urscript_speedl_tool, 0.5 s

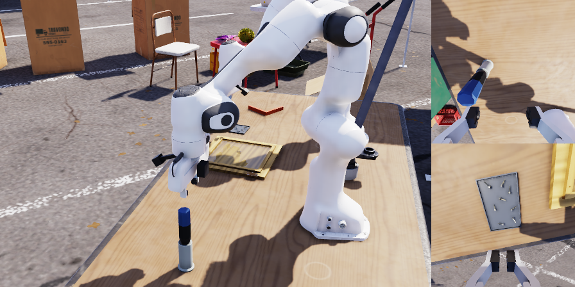R 54 766 2093, -1 100 0, -52 0 -85, 9. L -74 668 1140, 0 100 1, 35 0 94, 62. Camera 901, 0 43 91, 100 0 0

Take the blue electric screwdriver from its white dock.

speedl(in_tool([0.000, 0.000, 0.000, 0.00, 0.00, 0.00]), a=5) # right
rq_move(225) # right
speedl(in_tool([-0.011, -0.113, -0.024, -0.01, 0.00, -0.43]), a=5) # left
rq_move(57) # left
